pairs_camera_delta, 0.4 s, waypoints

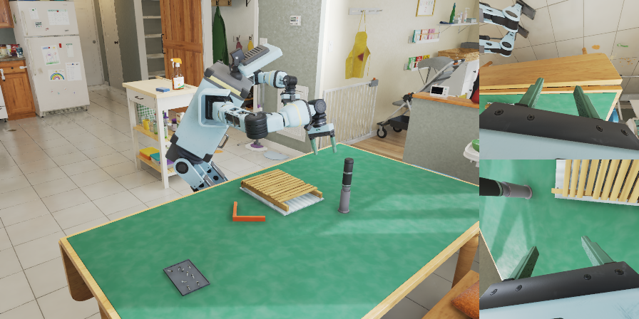R 394 -39 1731, 23 96 16, -78 9 62, 84. L 327 -292 2387, 3 100 4, 96 -4 27, 59. Base. Camera 804, 0 -93 -37

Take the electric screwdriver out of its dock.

R: position x=-28 y=+13 z=-68 rotation rx=-14.5 ry=-41.1 rz=-9.7 grip=+7
